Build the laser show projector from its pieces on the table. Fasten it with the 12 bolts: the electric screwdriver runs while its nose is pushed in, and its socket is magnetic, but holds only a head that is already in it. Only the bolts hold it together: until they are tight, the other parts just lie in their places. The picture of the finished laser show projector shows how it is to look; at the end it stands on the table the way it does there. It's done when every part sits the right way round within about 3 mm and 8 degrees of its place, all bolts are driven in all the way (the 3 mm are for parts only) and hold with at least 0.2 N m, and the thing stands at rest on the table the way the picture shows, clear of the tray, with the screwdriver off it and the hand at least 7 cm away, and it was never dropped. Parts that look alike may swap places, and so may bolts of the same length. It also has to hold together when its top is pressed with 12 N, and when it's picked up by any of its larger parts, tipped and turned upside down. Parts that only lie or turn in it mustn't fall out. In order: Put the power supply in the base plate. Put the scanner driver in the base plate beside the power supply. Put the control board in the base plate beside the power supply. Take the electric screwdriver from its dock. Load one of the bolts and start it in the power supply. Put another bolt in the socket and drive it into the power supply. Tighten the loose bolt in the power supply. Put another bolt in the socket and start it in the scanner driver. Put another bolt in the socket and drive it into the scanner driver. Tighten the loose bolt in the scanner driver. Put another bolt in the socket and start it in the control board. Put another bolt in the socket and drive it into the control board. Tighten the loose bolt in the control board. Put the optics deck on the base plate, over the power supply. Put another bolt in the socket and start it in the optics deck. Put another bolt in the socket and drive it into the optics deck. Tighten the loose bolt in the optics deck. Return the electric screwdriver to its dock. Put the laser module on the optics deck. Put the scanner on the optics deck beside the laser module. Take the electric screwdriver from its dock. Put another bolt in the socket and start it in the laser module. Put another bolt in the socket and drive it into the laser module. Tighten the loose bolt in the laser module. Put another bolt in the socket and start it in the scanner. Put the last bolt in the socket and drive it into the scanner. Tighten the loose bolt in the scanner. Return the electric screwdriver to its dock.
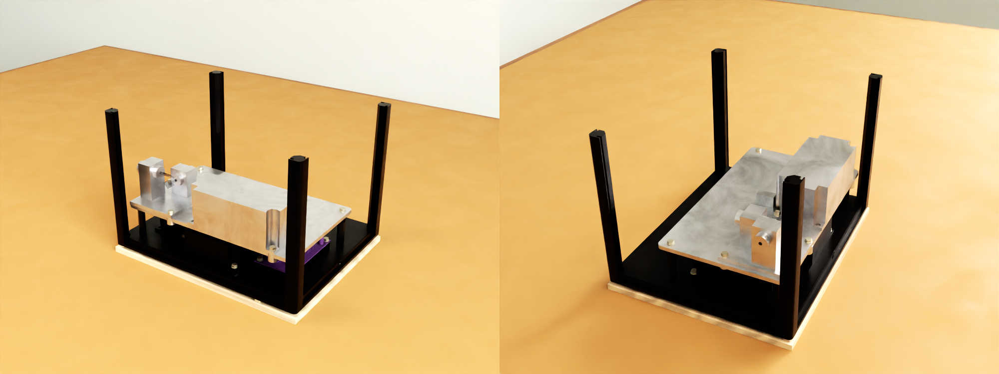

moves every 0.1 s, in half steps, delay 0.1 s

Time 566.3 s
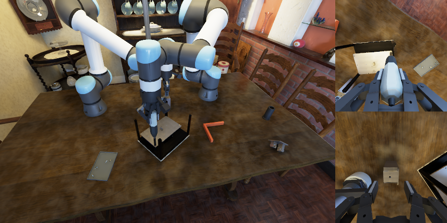C541 R496636455499600500515500401058 L484611365499600499426498433032

L500500500
hold
hold
hold
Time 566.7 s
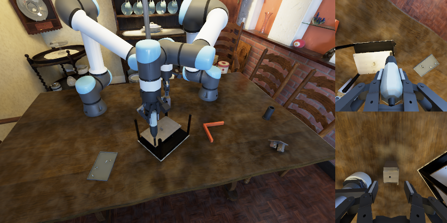C541 R496636455499600500515500401058 L484611365499600499426498433032

L500498500
L500492500
L503482503
L508472509
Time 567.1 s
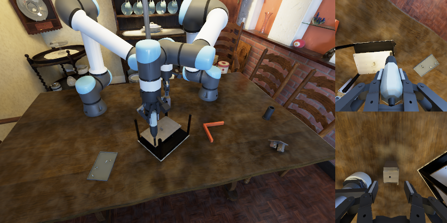C541 R496636455499600500515500401058 L485610366499600499426498433032

L524468524
L540474540
L556480558500500503500
L569488571
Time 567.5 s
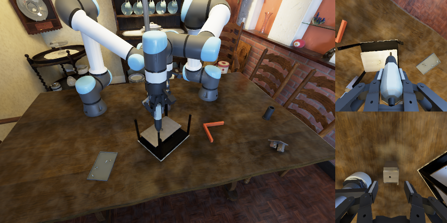C541 R496636455499600500515500401058 L492606374498600499426498433032

L575492576
L575492576502500501500
L572492573500500503500
L570494572
